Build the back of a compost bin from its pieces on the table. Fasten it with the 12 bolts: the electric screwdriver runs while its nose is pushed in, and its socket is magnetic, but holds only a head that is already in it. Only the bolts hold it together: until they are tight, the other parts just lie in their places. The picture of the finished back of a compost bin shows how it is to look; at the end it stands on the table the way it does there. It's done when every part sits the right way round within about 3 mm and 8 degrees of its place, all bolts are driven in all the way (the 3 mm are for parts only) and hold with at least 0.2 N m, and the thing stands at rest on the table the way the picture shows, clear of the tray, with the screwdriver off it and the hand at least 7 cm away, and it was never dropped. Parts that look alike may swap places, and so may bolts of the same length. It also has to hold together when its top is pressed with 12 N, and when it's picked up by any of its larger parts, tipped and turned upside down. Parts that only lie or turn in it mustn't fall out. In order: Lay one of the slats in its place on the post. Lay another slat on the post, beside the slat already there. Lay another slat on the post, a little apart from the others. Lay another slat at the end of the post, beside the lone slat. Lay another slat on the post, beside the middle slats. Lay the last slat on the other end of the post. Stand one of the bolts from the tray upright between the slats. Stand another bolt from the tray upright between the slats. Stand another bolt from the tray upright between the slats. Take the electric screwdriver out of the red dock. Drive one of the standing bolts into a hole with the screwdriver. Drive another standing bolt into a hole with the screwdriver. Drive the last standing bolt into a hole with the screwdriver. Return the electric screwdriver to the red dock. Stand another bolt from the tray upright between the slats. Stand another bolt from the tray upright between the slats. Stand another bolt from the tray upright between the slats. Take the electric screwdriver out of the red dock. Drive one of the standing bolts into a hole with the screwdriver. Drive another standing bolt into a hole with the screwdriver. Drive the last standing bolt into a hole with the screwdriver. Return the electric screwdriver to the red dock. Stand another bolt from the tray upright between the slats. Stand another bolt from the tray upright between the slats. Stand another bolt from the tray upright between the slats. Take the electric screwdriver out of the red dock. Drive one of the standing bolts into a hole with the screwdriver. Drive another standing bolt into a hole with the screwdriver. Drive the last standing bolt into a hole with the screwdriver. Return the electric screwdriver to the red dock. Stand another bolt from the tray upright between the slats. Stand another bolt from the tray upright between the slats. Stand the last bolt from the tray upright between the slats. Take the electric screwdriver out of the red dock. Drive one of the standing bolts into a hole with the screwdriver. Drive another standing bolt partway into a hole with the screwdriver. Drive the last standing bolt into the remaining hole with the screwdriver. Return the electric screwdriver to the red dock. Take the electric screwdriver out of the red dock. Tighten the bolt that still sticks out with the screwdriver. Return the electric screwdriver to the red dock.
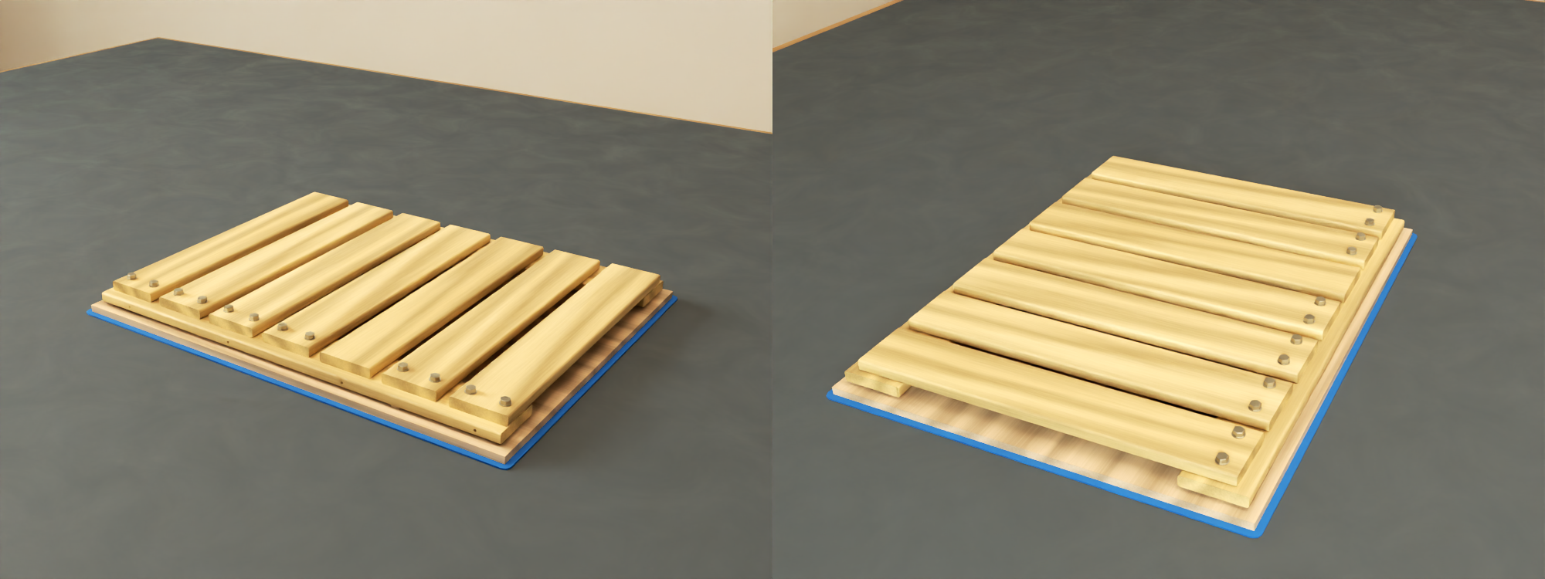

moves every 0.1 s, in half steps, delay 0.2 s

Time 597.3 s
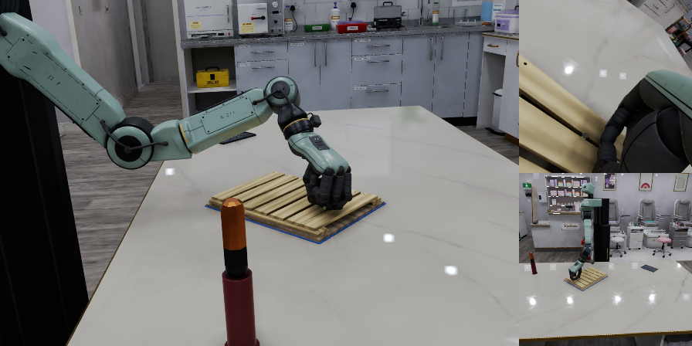C519 R528607503492599490566497425000t522548628i525564631m508553580r487550571e425571524

Rm500498504r500499505
Rm500500507r500499506
Rm500500506r500499505
Rm500501505r500500504
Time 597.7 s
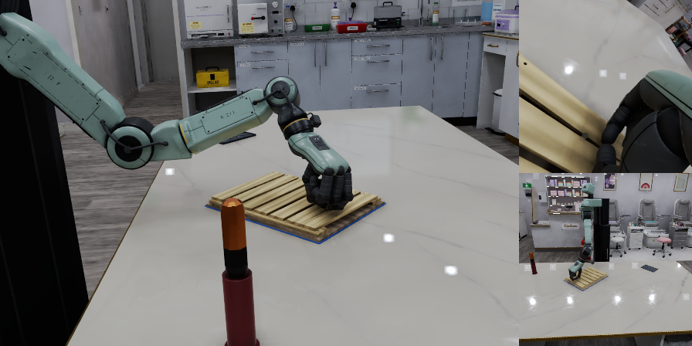C519 R528607503492599490566497425000t522545628i525568631m508552584r487549576e425571524

Rr500500502
R498494501
R496486498
R487482490r500500501
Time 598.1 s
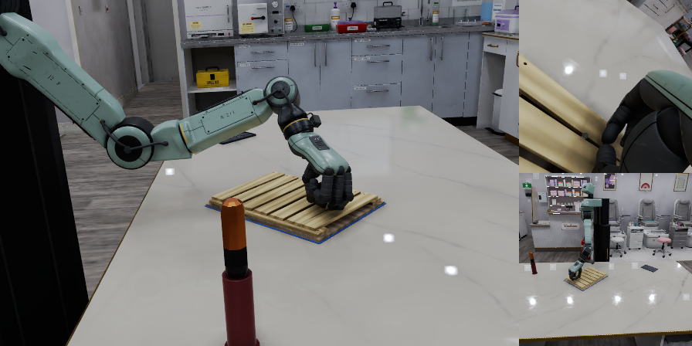C519 R528606504492599490566497425000t522545628i524568631m508553589r487549579e425571524

R478482481
R477484480
R482486483
R492492489
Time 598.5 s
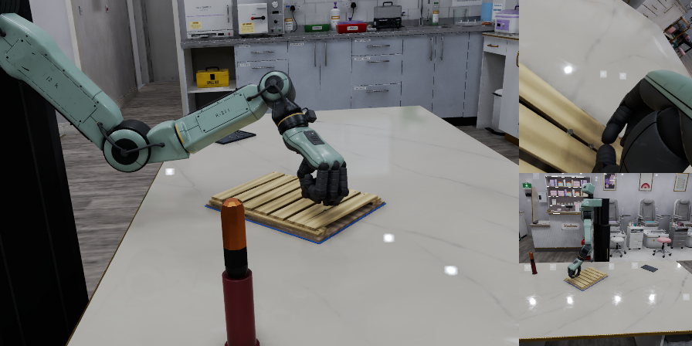C519 R524602500493599490566497425000t522545628i524568631m508553589r487549580e423573523

R496498495
hold
hold
hold
hold
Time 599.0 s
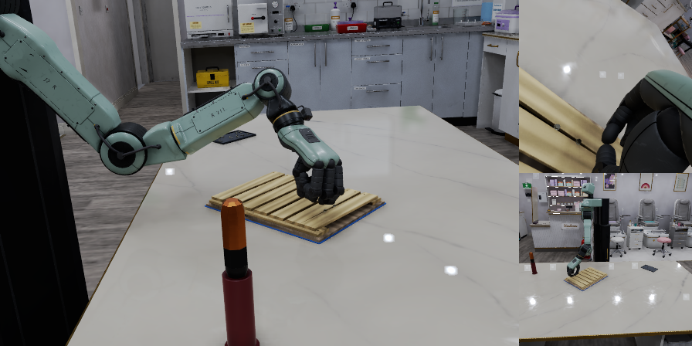C519 R523601499492599490566497425000t522545628i524568631m508553589r487549580e422573522

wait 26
R501494502
R501482502
R495478516500496500500
R487484540500490500500
R480490563502484499500
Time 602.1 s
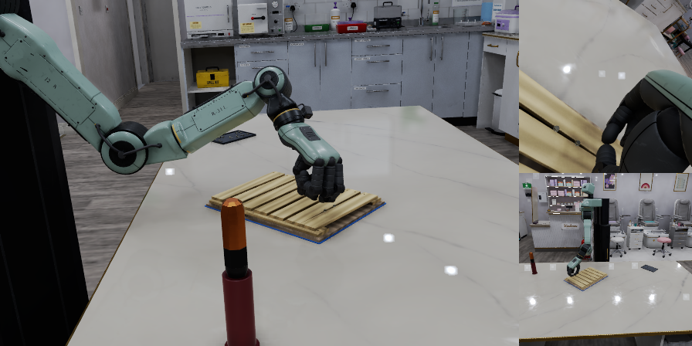C519 R523599500492599490567497425000t522545628i524568631m508553589r487549580e423573523

R475496582502478499500
R473502593502476499500
R473504596503476500500
R473504596503476500500
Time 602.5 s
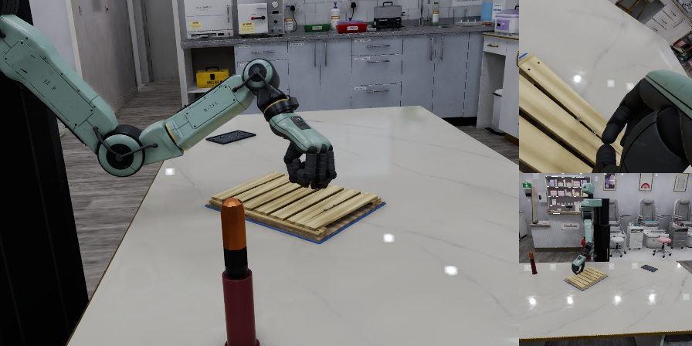C519 R518597515495599489576497436000t522545628i524568631m508553589r487549580e416577529

R473504596503476500500
R471504595503476500500
R469502594504476499500
R469502594504476499500
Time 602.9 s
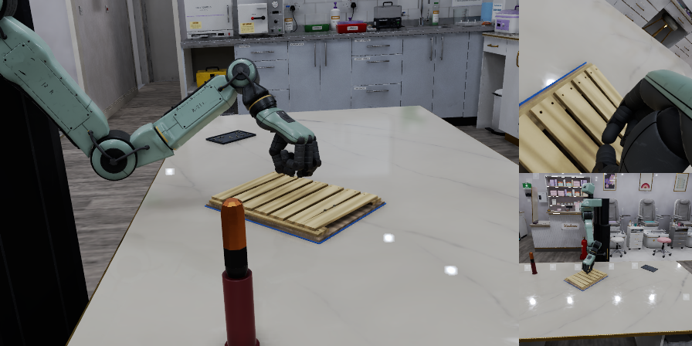C519 R512598537497599490587497451000t522545628i524568631m508553589r487549580e410581535

R473500593503476500500
R473502593503476500500
R471502595503474500500
R470500593503474500500
